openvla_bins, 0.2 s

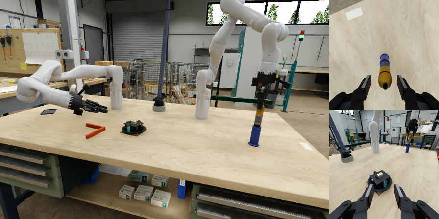R -305 -2 880, 86 26 44, 37 28 -89, 45. L 452 -26 836, -3 96 29, -57 22 -79, 56. Camera 410, 3 -96 -29

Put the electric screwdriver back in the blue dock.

128 128 128 128 128 128 134 129 106 121 128 128 128 167
